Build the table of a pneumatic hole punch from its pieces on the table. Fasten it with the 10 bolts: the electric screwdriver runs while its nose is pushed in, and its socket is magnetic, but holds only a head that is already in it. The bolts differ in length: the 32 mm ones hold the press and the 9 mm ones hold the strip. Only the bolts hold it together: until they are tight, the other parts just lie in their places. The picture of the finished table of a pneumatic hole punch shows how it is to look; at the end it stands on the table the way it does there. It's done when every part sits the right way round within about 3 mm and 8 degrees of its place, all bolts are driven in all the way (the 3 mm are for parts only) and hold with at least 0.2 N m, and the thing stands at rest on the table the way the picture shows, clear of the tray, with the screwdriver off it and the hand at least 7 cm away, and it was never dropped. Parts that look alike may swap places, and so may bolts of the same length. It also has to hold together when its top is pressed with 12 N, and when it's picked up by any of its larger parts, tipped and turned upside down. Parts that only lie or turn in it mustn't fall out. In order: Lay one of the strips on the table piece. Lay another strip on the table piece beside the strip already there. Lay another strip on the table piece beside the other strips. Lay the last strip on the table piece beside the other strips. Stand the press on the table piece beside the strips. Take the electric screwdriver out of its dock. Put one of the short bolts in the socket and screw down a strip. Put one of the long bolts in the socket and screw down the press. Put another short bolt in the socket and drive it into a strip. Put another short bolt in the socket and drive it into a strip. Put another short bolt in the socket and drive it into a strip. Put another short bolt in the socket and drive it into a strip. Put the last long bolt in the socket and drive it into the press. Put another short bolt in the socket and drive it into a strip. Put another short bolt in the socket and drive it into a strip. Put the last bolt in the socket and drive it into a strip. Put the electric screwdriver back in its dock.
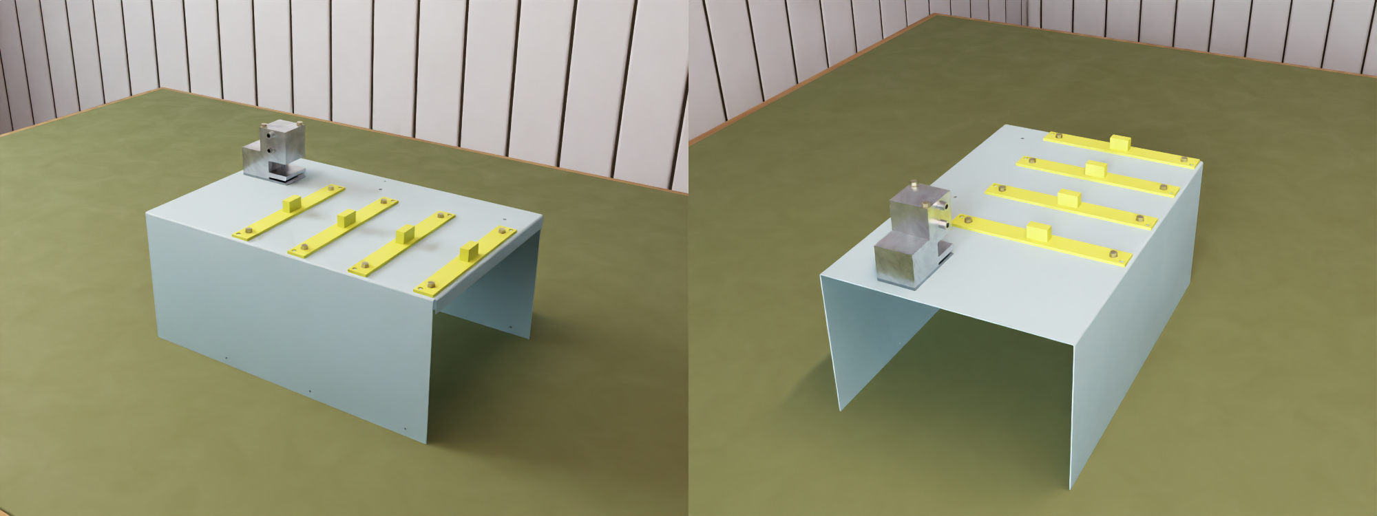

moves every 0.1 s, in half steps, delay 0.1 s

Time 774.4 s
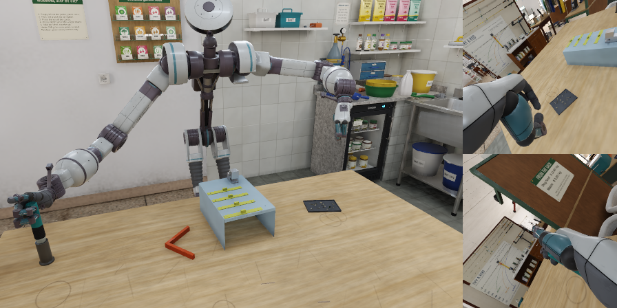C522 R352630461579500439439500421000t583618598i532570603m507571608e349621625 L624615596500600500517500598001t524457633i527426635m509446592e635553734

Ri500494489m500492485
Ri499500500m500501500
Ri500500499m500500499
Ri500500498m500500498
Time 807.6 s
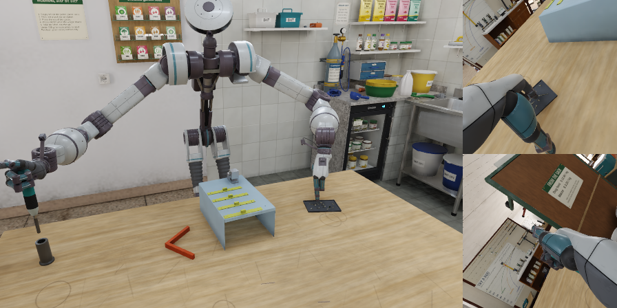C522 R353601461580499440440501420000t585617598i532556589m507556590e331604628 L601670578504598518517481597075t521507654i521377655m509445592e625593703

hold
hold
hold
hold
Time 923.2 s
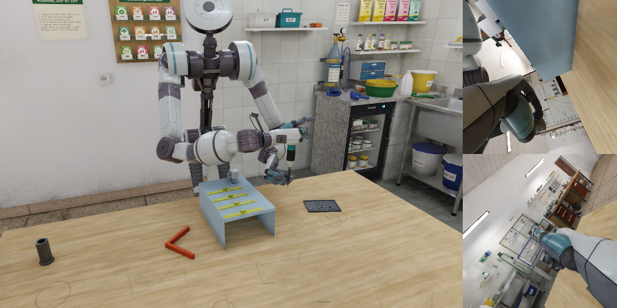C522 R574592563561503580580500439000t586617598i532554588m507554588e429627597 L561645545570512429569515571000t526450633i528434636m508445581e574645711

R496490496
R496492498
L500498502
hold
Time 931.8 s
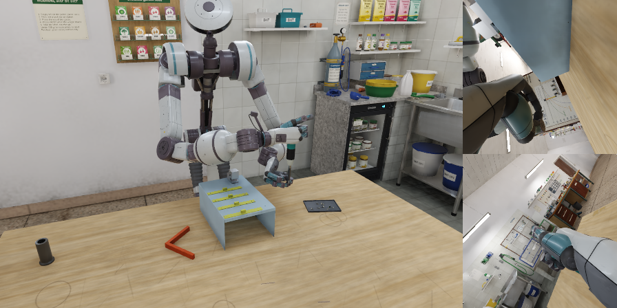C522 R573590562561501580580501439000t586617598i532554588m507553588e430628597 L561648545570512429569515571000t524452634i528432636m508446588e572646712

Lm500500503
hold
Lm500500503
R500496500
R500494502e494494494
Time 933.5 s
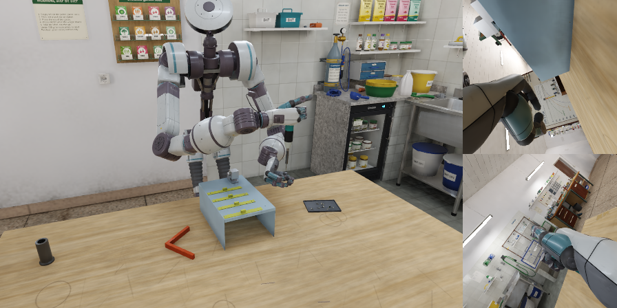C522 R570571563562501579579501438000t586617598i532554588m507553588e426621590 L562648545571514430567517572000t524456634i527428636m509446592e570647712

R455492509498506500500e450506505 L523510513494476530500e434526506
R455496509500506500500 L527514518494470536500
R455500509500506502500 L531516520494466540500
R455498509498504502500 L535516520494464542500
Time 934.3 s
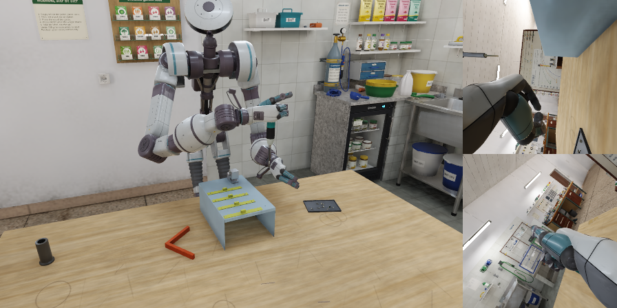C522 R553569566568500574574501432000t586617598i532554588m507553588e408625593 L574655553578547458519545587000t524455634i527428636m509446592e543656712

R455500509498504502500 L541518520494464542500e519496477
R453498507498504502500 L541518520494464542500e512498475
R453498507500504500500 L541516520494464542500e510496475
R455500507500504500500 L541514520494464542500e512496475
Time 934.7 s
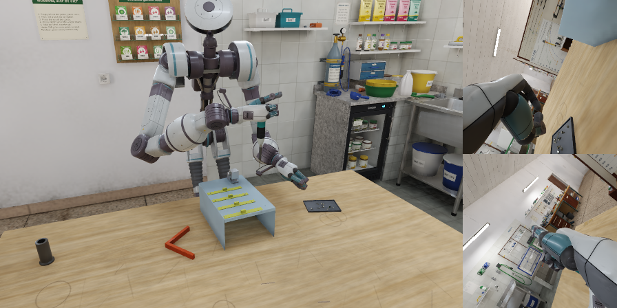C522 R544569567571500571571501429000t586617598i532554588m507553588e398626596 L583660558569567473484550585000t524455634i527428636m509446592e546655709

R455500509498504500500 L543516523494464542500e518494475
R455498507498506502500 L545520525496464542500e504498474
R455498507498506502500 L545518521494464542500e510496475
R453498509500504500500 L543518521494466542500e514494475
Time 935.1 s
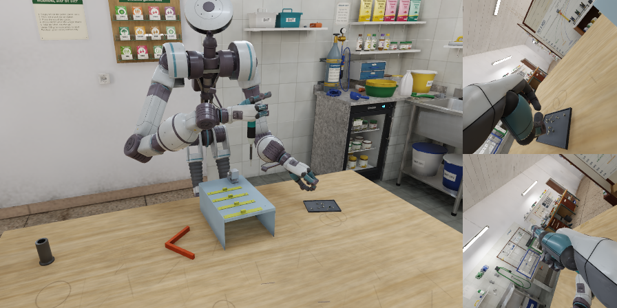C522 R535569569574500568568501426000t586617598i532554588m507553588e389626600 L591664563551584485450544574000t524455634i527428636m509446592e548655704

R453500507500504500500 L545520523496466542500e509494477
R453496507498504500500 L545518521496466542500e517492477
R453496507498506502500 L543520521494466542500e515492477
R455502507 L539528520494468538500
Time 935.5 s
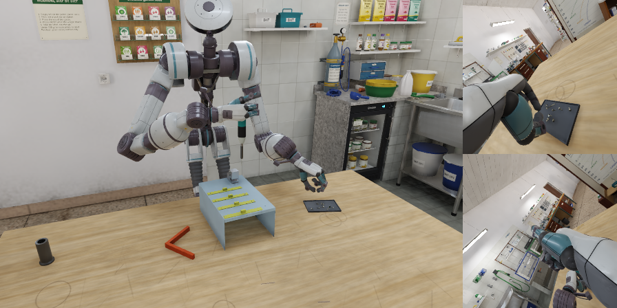C522 R525569570576499565565500424000t586617598i532554588m507553588e379626605 L598668567527596490423528557000t524455634i527428636m509446592e550653700

R459502508500504502500 L533530518496472534500e495500482
R464506506500504500500 L523530513496478526500e507498488
R472508504 L518530507497484518500e518494497
R482510505 L510530505499490510500e518494503
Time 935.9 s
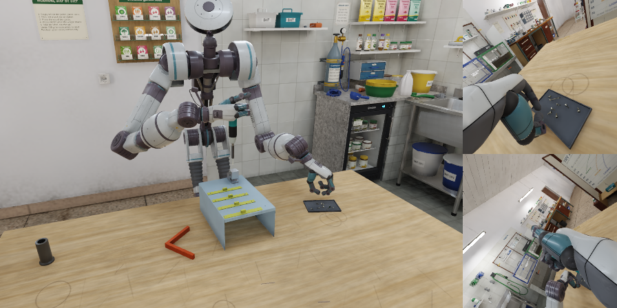C522 R517570571579499562562501421000t586617598i532554588m507553588e370625610 L604675571506599489409510540000t524455634i527428636m509446592e551653697

R490508503498500502500 L506522500500496504500
R494510502 L502516502500498502500
hold
L500500502500500500500
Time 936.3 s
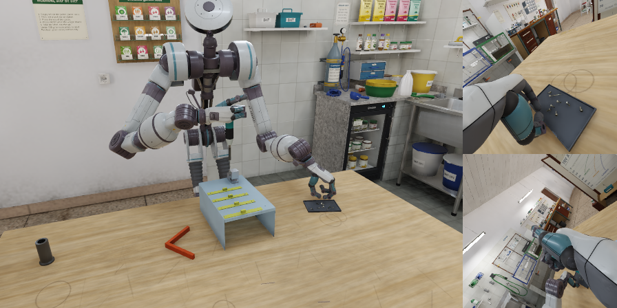C522 R514572572579499561561501421000t586617598i532554588m507553588e368626613 L605680571501599489407505536000t524455634i527428636m509446592e553652697

R500500502
hold
hold
hold
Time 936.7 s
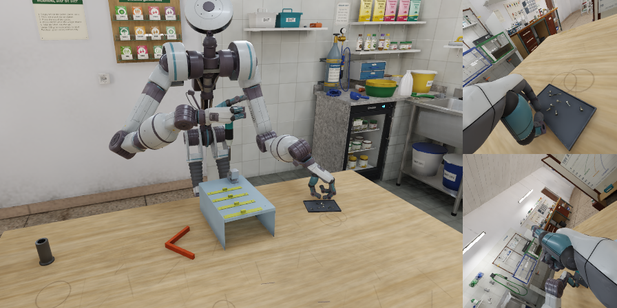C522 R514573572579499561561501421000t586617598i532554588m507553588e367626613 L605680572501599489407505536000t524455634i527428636m509446592e553652697

R500498500
hold
hold
hold
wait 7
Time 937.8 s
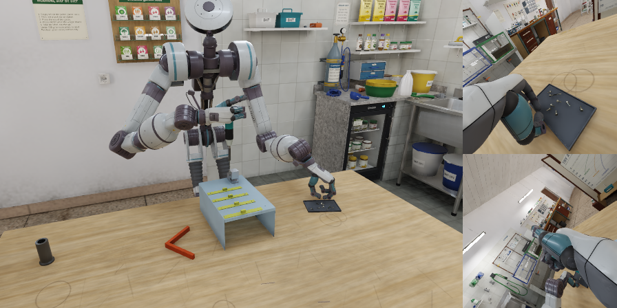C522 R514572572579499561561501421000t586617598i532554588m507553588e368626613 L605680572501599489407505536000t524455634i527428636m509446592e553652697

hold
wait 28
R502500498
R502504496
R500508496
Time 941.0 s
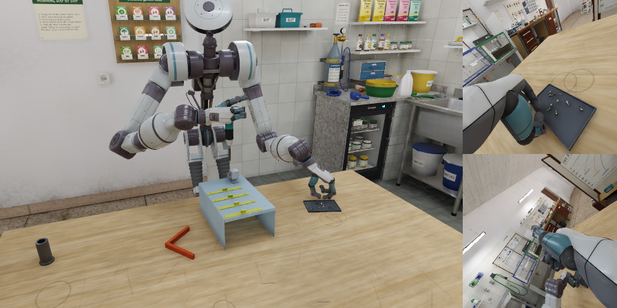C522 R514573571579499561561501421000t586617598i532554588m507553588e368626613 L605680572501599489407505536000t524455634i527428636m509446592e553652697

R500508498
R500506500
R500504500
R500504500
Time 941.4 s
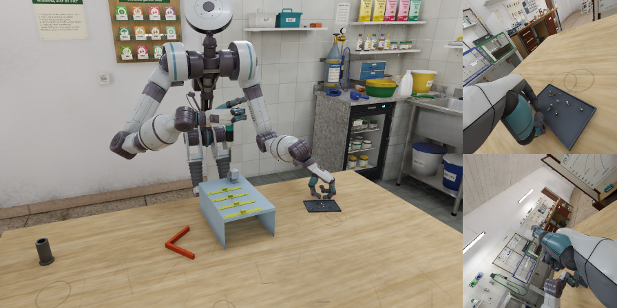C522 R514574571579499561561501421000t586617598i532554588m507553588e368627614 L605680572501599489407505536000t524455634i527428636m509446592e553652697

R498504500
R498504500
R500502500
R502502500
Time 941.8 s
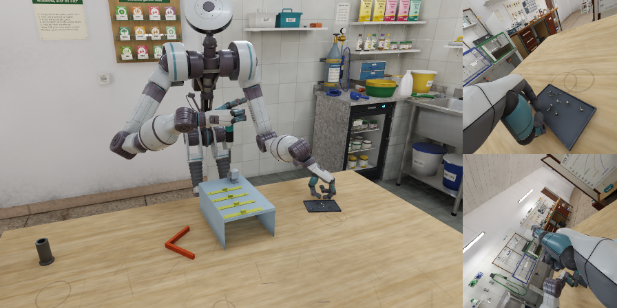C522 R514575571579499561561501421000t586617598i532554588m507553588e368627614 L605680572501599489407505536000t524455634i527428636m509446592e553652697

Rm500501493
hold
hold
hold
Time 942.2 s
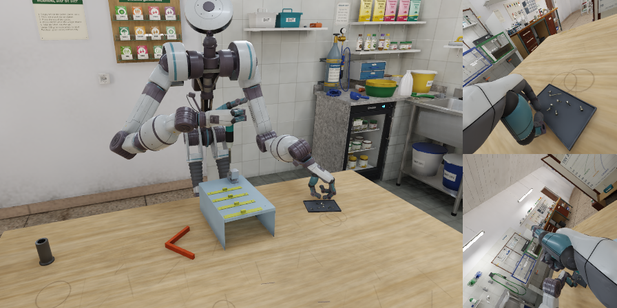C522 R515575571579500561561501421000t586617598i532554588m507553588e368627614 L605680572501599489407505536000t524455634i527428636m509446592e553652698

hold
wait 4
R498496500
R498494500
R500490500
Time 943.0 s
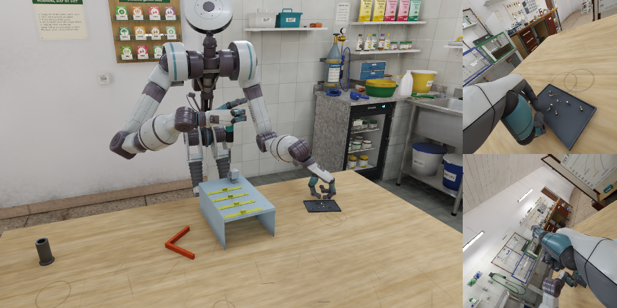C522 R514575571579500561561501421000t586617598i532554588m507553588e368627613 L605680572501599489407505536000t524455634i527428636m509446592e553652698

R502488500
hold
R500496502
hold
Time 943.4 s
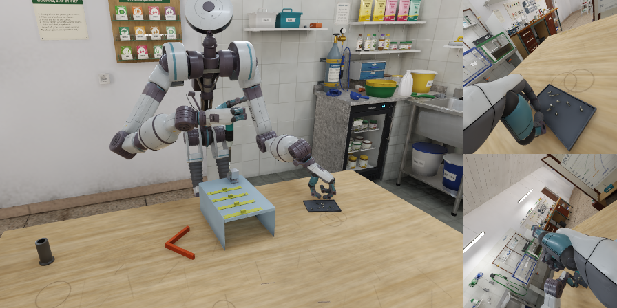C522 R515574571579499561561501421000t586617598i532554588m507553588e368627613 L605680572501599489407505536000t524455634i527428636m509446592e553652697

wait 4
R500498500
hold
hold
hold
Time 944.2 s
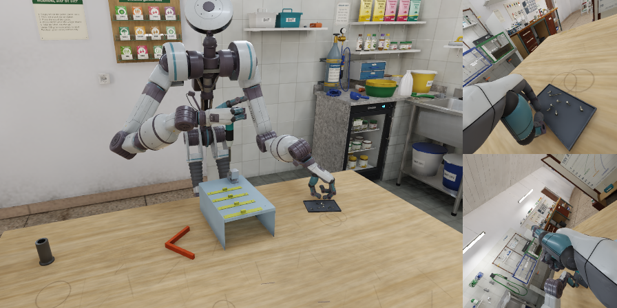C522 R514573571579499561561501421000t586617598i532554588m507553588e368627613 L605680572501599489407505536000t524455634i527428636m509446592e553652697

hold
hold
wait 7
R500500498
R500504498
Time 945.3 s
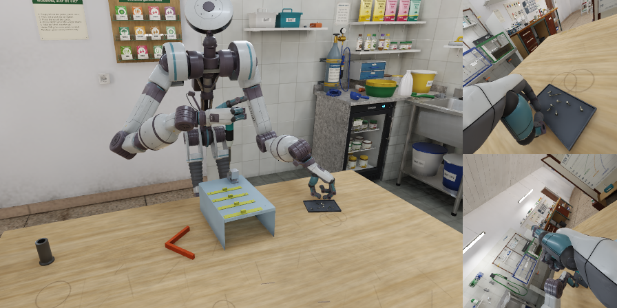C522 R514573571579499561561501421000t586617598i532554588m507553588e368627613 L605680572501599489407505536000t524455634i527428636m509446592e553652697

R502504496
R502504498
R500502500
R500504500
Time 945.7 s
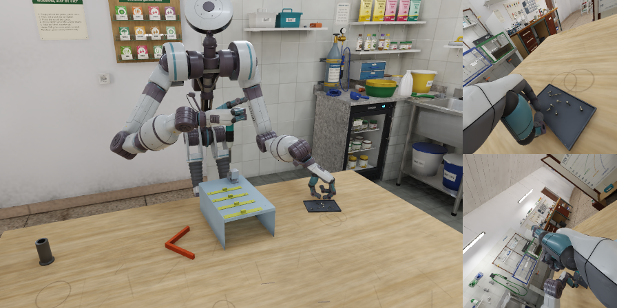C522 R515574570579499561561501421000t586617598i532554588m507553588e369627613 L605680572501599489407505536000t524455634i527428636m509446592e553652697

R500504500
R500504500
hold
hold
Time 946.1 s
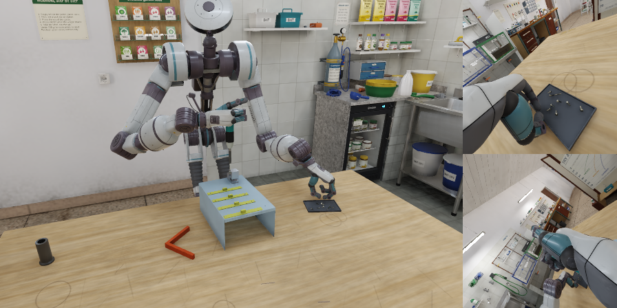C522 R515575570579499561561501421000t586617598i532554588m507553588e369627613 L605680572501599489407505536000t524455634i527428636m509446592e553652697

R498502500
hold
hold
hold
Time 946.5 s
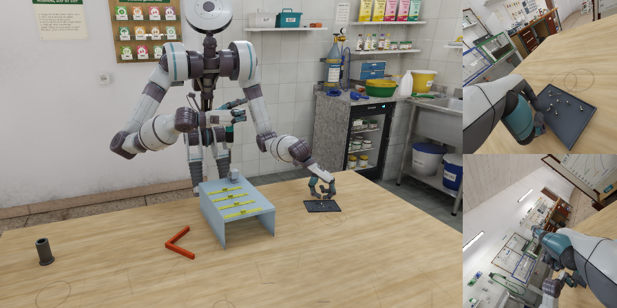C522 R515575571579500561561501421000t586617598i532554588m507553588e368627613 L605680572501599489407505536000t524455634i527428636m509446592e553652698

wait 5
R500500500
R500496500
R500494498
R500492498
R500490500
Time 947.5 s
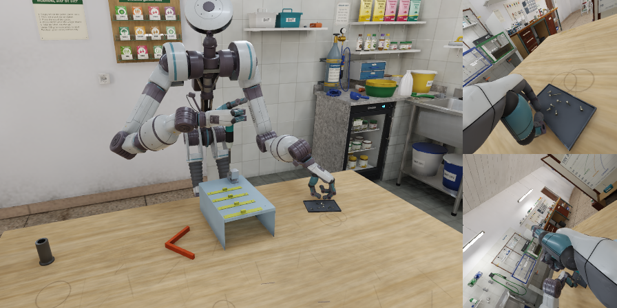C522 R515575570579500561561501421000t586617598i532554588m507553588e368627613 L605680572501599489407505536000t524455634i527428636m509446592e553652697

R500492500
hold
R500498500
hold
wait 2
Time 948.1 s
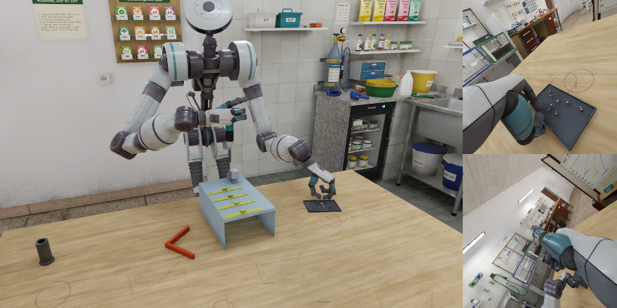C522 R515574570579499561561501421000t586617598i532554588m507553588e369627613 L605680572501599489407505536000t524455634i527428636m509446592e553652697

hold
hold
hold
hold
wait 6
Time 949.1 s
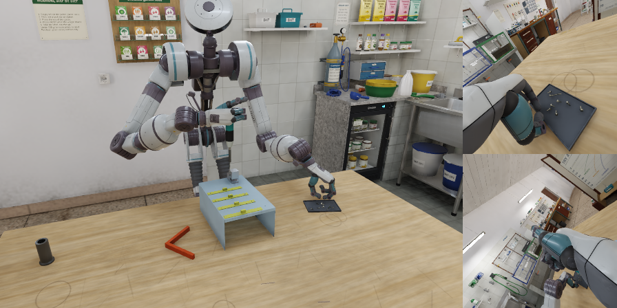C522 R515574570579499561561501421000t586617598i532554588m507553588e369627613 L605680572501599489407505536000t524455634i527428636m509446592e553652697

R500500502
R502502502
R502504502
R500506500
hold
R500504500
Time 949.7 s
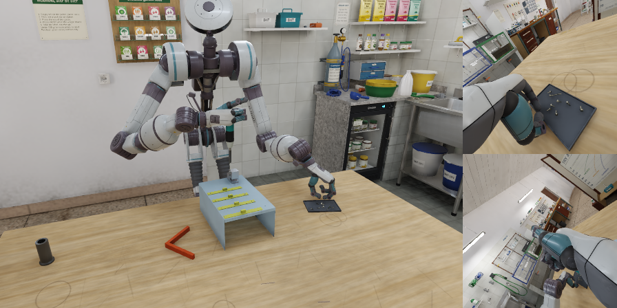C522 R515575570579499561561501421000t586617598i532554588m507553588e369627613 L605680572501599489407505536000t524455634i527428636m509446592e553652697

R500504500
hold
hold
R500502500
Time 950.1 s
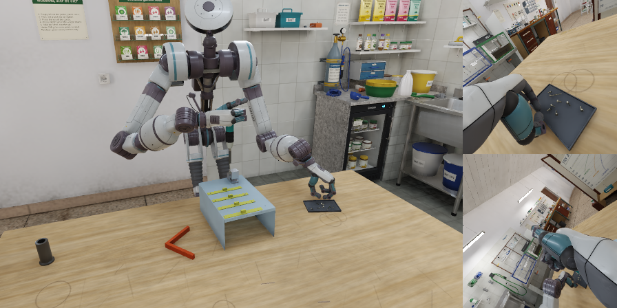C522 R515575571579500561561501421000t586617598i532554588m507553588e368627613 L605680572501599489407505536000t524455634i527428636m509446592e553652697

hold
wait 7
R500498500
R500496500
R500494500
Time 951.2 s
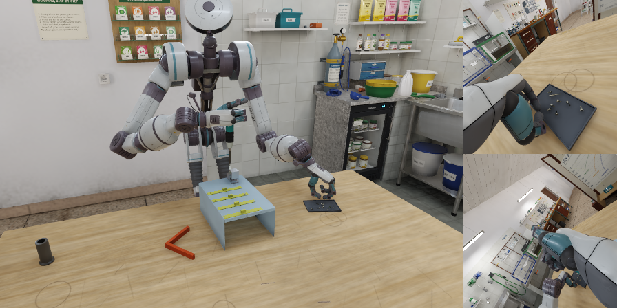C522 R515575571579500561561501421000t586617598i532554588m507553588e368627613 L605680572501599489407505536000t524455634i527428636m509446592e553652697

R500492500
R500490500
hold
hold
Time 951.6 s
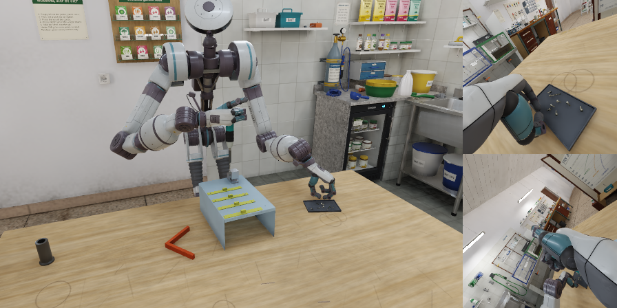C522 R515574570579499561561501421000t586617598i532554588m507553587e369627613 L605680572501599489407505536000t524455634i527428636m509446592e553652697

hold
hold
hold
hold
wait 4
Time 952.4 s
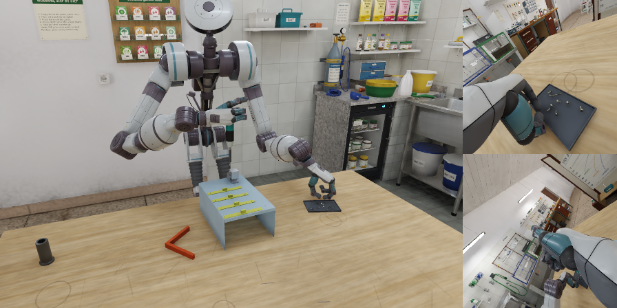C522 R515574570579499561561501421000t586617598i532554588m507553587e369627613 L605680572501599489407505536000t524455634i527428636m509446592e553652697

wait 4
R498500500
hold
hold
R500502500m501501493
R500504500
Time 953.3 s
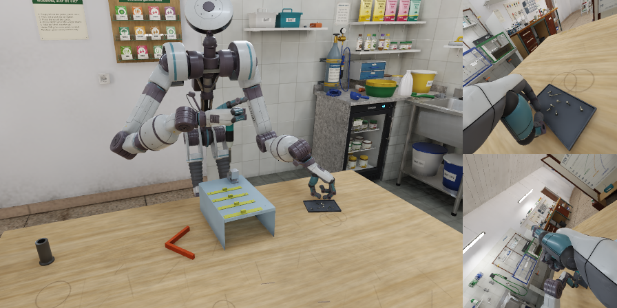C522 R515574570579499561561501421000t586617598i532554588m507553587e369627613 L605680572501599489407505536000t524455634i527428636m509446592e553652697

R500506500
hold
R500502500
R500502500
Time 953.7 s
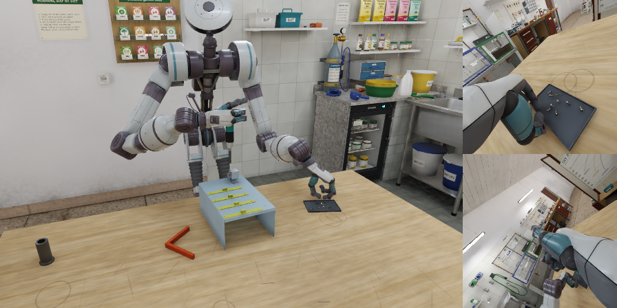C522 R515575570579499561561501421000t586617598i532554588m507553587e369627614 L605680572501599489407505536000t524455634i527428636m509446592e553652697

hold
R500502500
hold
hold
hold
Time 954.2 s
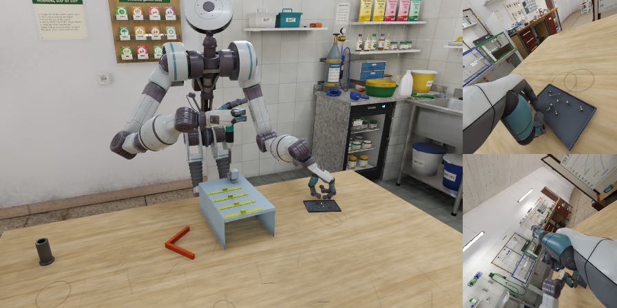C522 R515575570579500561561501421000t586617598i532554588m507553588e368627613 L605680572501599489407505536000t524455634i527428636m509446592e553652698

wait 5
R500500498
R500496498
R500494500
R500490500
R500490502
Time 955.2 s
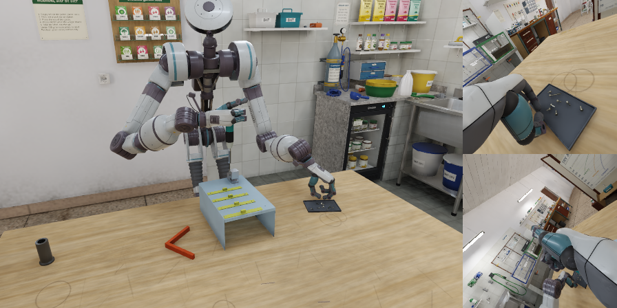C522 R515575570579500561561501421000t586617598i532554588m507553587e368627613 L605680572501599489407505536000t524455634i527428636m509446592e553652697

R500492502
R500496502
hold
hold
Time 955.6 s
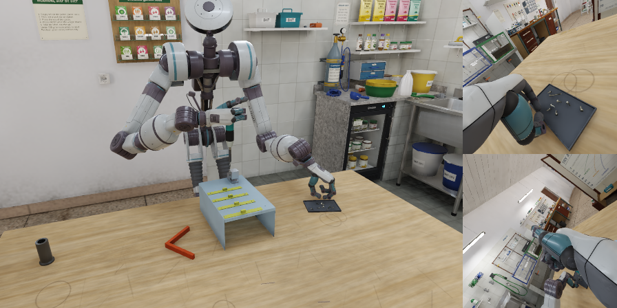C522 R515574570579499561561501421000t586617598i532554588m507553587e369627613 L605680572501599489407505536000t524455634i527428636m509446592e553652697

hold
hold
hold
hold
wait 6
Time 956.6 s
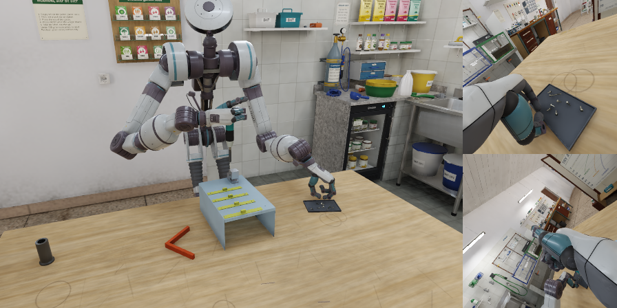C522 R515574570579499561561501421000t586617598i532554588m507553587e369627613 L605680572501599489407505536000t524455634i527428636m509446592e553652697

hold
R500500500
R500502500
R500504500
R500506502
R498506502
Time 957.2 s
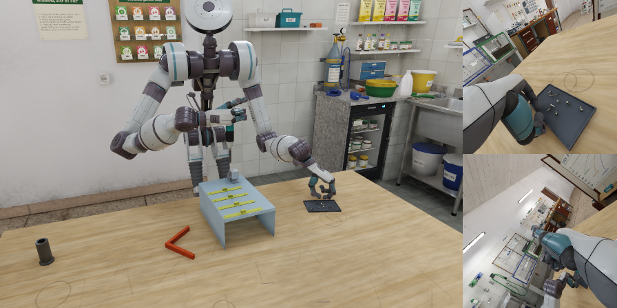C522 R515574570579499561561501421000t586617598i532554588m507553587e369627613 L605680572501599489407505536000t524455634i527428636m509446592e553652697

hold
R500502500
R502504500
hold
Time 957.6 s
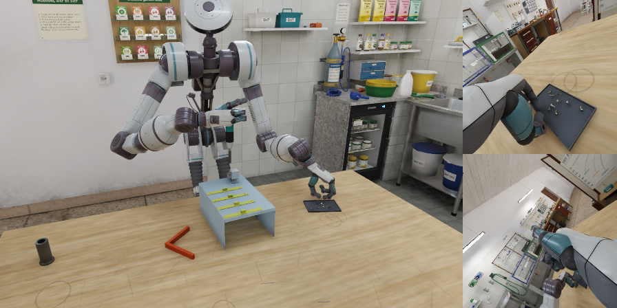C522 R515575570579499561561501421000t586617598i532554588m507553587e369627614 L605680572501599489407505536000t524455634i527428636m509446592e553652697

hold
hold
hold
hold
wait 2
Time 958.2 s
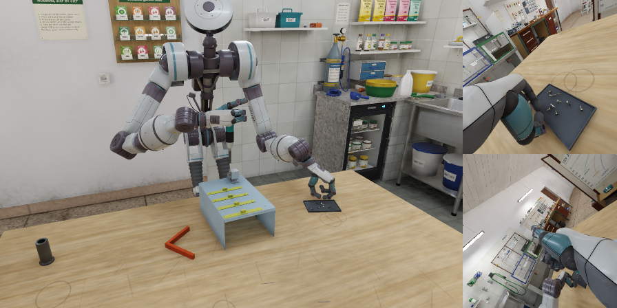C522 R515575571579500561561501421000t586617598i532554588m507553588e368627613 L605680572501599489407505536000t524455634i527428636m509446592e553652698

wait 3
R498500498
R498498500
R500496500
R500492500
R500490498
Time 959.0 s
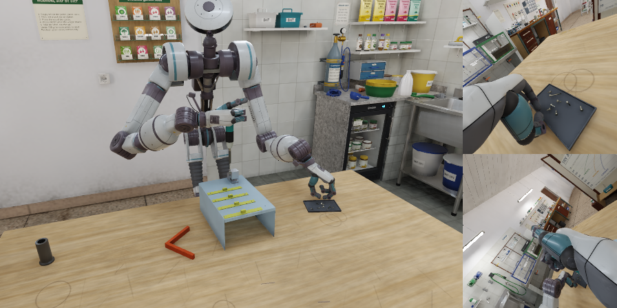C522 R515575570579500561561501421000t586617598i532554588m507553587e368627613 L605680572501599489407505536000t524455634i527428636m509446592e553652697

L500500500
hold
hold
hold
hold
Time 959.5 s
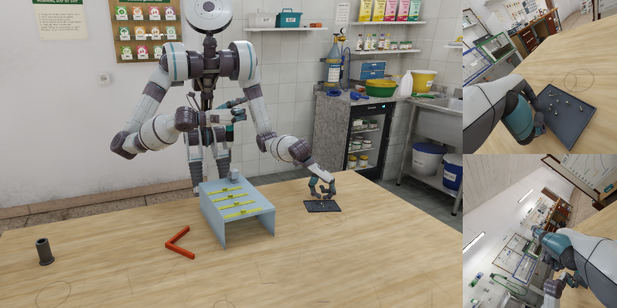C522 R515574570579499561561501421000t586617598i532554588m507553587e369627613 L605680572501599489407505536000t524455634i527428636m509446592e553652697

hold
hold
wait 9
R500500502
hold
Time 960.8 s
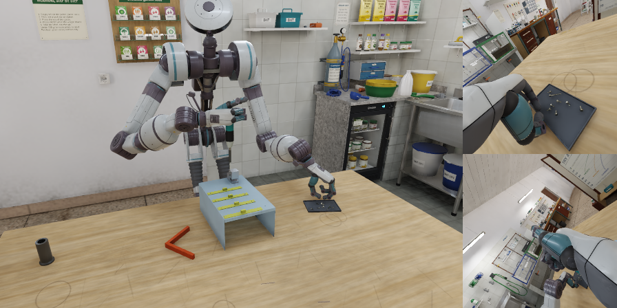C522 R515574570579499561561501421000t586617598i532554588m507553587e369627613 L605680572501599489407505536000t524455634i527428636m509446592e553652697

R500502504
R500504502
R500504502
R500504500
